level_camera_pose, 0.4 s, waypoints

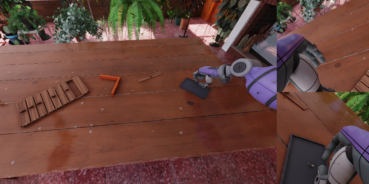R 341 446 439, -4 100 8, -46 -9 88, 5, tips 18 33 106, 18 61 108, 6 44 74, -10 40 66. L -579 226 341, 5 100 -2, 35 -4 -94, 58, tips 15 -10 124, 21 -83 125, 4 -83 125, -12 -84 122. Base. Head -5 50. Camera 473, 0 77 64, 100 0 0
R585611360496600508454491588005t500500500i500500500m500500500r500500500 L355557335505600498535496406058t500500500i500500500m500500500r500500500 B500500500 E500500

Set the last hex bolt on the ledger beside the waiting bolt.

R582617359495600508449491585005t500500501 Lr500499500 E501500
